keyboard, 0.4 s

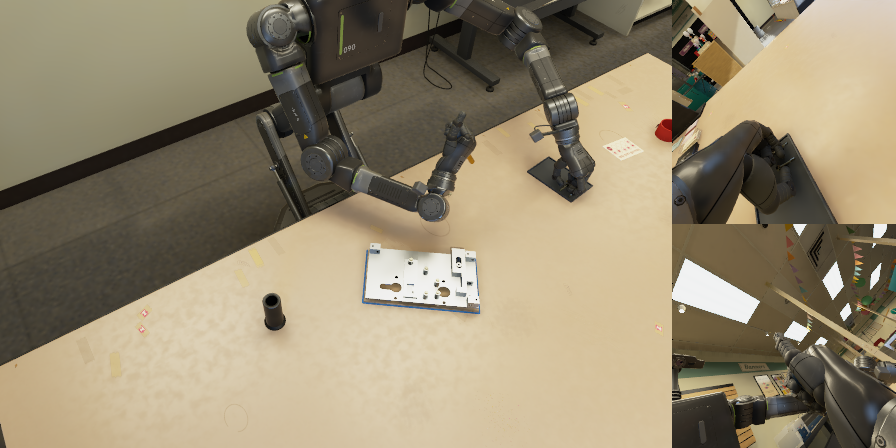R 261 800 1002, -23 -40 89, 80 -60 -6, 0, tips 67 94 79, 22 36 73, 5 31 69, -11 27 64, -28 39 74. L 621 1057 1005, 0 100 -1, -56 1 83, 5, tips 17 -32 106, 18 -61 107, 6 -43 74, -10 -40 66, -21 -39 59. Base. Camera 1057, 0 77 64, 100 0 0

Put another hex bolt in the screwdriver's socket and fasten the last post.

L> r1 s1 x5 thumb 0 -6 0 index 0 6 0
